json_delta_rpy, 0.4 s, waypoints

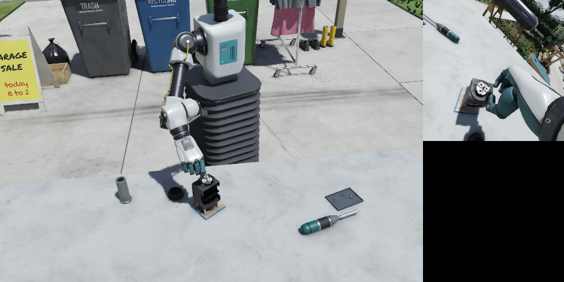R 585 -346 930, 5 9 -99, 100 4 5, 9, tips 18 30 106, 17 65 108, 6 43 74, -10 40 66, -21 39 60. Base. Camera 1513 -626 1750, -77 28 -58, 38 92 -6

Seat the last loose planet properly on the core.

{"arm": {"position": {"x": -7.7, "y": 11.9, "z": -0.5}, "rotation": {"roll": 5.1, "pitch": -0.9, "yaw": -17.8}, "thumb": {"thumb_x": -0.2, "thumb_y": 0.6, "thumb_z": -0.2}, "index": {"index_x": -0.4, "index_y": -0.1, "index_z": -0.5}, "middle": {"middle_x": 0.0, "middle_y": 0.0, "middle_z": 0.1}, "ring": {"ring_x": 0.0, "ring_y": 0.0, "ring_z": -0.3}, "little": {"little_x": -0.3, "little_y": 0.5, "little_z": -0.6}}, "base": {"forward": 0.1, "left": -0.2, "turn_left": 0.0}}
